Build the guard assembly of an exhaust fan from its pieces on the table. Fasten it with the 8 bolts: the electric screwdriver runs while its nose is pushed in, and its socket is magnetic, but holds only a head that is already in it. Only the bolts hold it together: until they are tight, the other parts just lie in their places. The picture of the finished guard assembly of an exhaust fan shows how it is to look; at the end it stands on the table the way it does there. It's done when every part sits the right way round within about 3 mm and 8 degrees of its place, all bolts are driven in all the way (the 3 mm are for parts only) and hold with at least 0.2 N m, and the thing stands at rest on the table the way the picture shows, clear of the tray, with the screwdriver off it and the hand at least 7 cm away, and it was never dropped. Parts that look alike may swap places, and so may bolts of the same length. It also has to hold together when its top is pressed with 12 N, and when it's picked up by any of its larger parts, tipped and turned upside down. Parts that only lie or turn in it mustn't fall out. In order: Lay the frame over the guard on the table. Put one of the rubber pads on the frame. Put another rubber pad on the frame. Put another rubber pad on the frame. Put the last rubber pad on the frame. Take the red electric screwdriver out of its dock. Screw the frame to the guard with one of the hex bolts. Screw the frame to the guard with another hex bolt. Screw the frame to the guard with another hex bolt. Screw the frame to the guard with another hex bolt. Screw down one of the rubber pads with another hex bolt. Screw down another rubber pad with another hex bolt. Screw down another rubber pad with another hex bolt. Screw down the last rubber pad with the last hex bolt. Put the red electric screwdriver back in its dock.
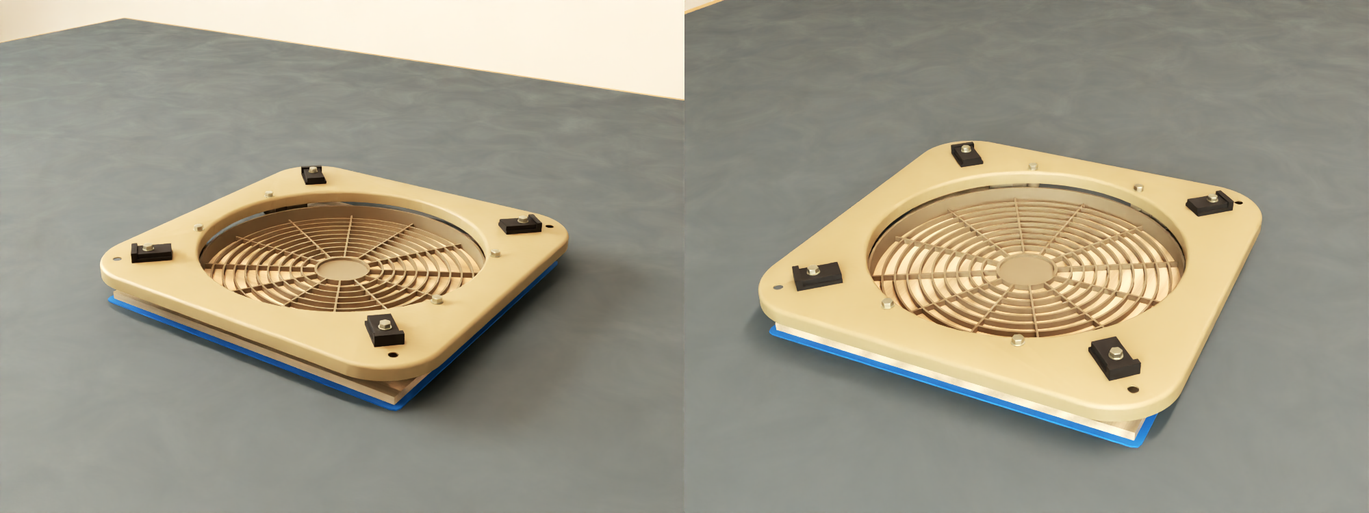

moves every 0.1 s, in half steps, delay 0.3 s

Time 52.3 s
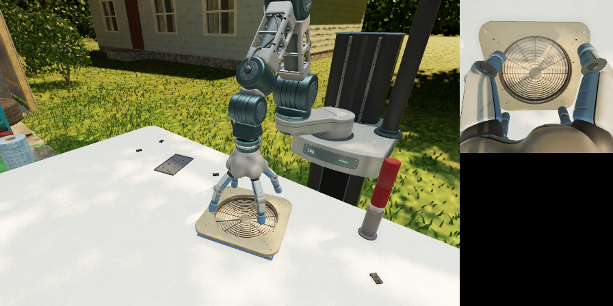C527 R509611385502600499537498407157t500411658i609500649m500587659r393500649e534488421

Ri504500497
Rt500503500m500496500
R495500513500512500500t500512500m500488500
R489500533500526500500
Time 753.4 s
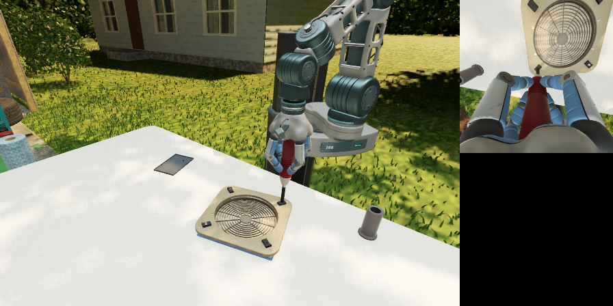C527 R538591396502600500471501596027t500479656i523500656m500525656r477500657e585482427

Ri463499476m503463476r540499472
Ri463499476m503463476r540499472
Ri463499476m503463476r540499472
Rt501522488i463499476m503463476r540499472
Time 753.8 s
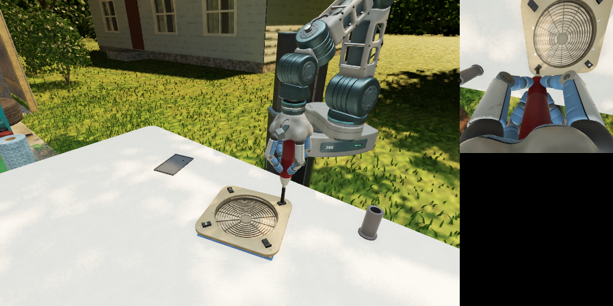C527 R538591396502600500471501596027t500479656i523500656m500525656r477500657e585482427

Ri464499477m503463476r540499472
Ri464499477m503463476r540499472
R500504500i463499476m503463476r540499472
R499488502i463499476m503463476r540499472
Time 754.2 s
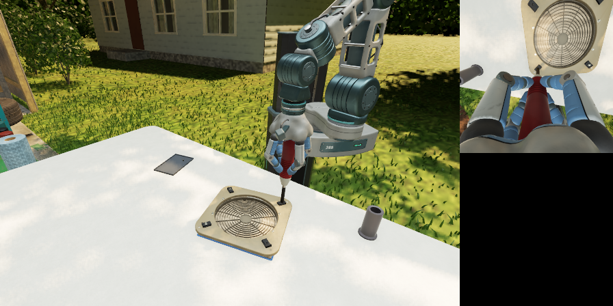C527 R538591396502600500471501596027t500479656i523500656m500525656r477500657e585482427

R494470506i463499476m503463476r540499472e519502503
R473468524498510499500i463499476m503463476r540499472
R446474546500520500500i463499476m503463476r540499472
R426486563500528500500i463499476m503463476r540499472
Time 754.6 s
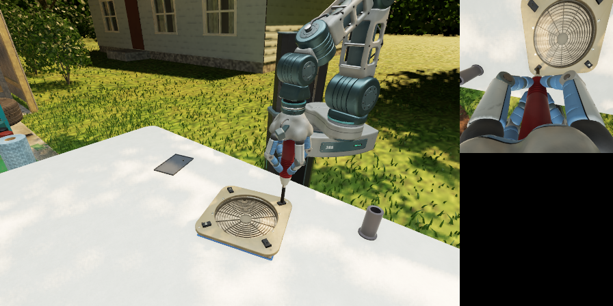C527 R538589397502600500471501596027t500479656i524500656m500525656r477500657e587482428

R425496569500528500500i463499476m503463476r540499472
R428500568500528500500i463499476m503463476r540499472
R424500566502530501500i463499476m503463476r540499472
R422502565502530501500i463499476m503463476r540499472
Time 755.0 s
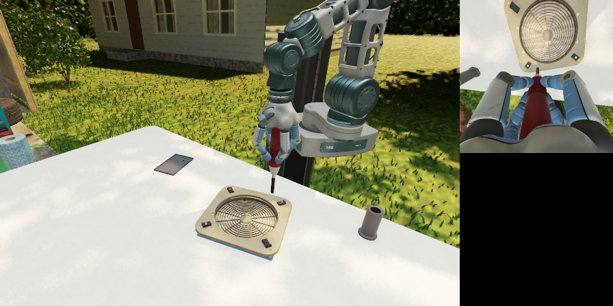C527 R527585406503600499486501599027t500479656i524500656m500525656r477500657e582482428

R426502567502528501500i463499476m503463476r540499472
R428502568500528500500i463499476m503463476r540499472
R428500568500528500500i463499476m503463476r540499472
R426500567499530502500i463499476m503463476r540499472
